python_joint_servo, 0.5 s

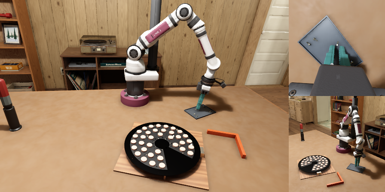R joints -66 42 107 -12 45 168, 148 334 27, -4 -11 -99, -92 40 0, 10. Camera 951 -117 520, -88 16 -46, 16 99 4
arm.servo_j([-1.156, 0.735, 1.860, -0.207, 0.778, 2.939])
arm.gripper.move(0.010)

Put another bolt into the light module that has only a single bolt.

arm.servo_j([-1.154, 0.753, 1.862, -0.201, 0.754, 2.944])
